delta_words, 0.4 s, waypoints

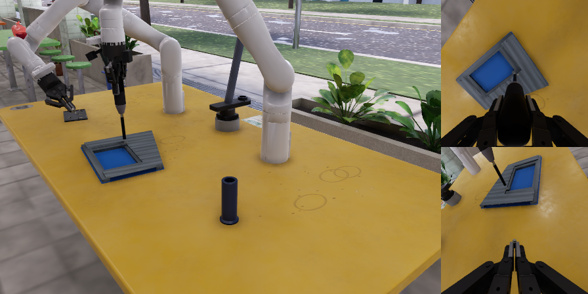R -587 430 1416, 66 67 -34, -69 36 -63, 2. L -344 308 1248, 0 100 0, 14 0 99, 37. Camera 536, 0 39 92, 100 0 0

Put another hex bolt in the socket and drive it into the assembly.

R right 0 close 2 L up 4 close 37
